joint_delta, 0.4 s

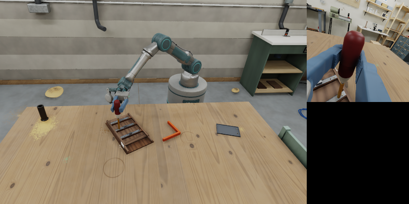R joints 62 48 87 118 55 39, 558 -620 952, 95 -27 -14, -28 -96 0, 32. Torso joints 55. Base. Camera 1516 -536 1654, -82 12 -56, 13 99 3

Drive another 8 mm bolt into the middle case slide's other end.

R500500500499500501491
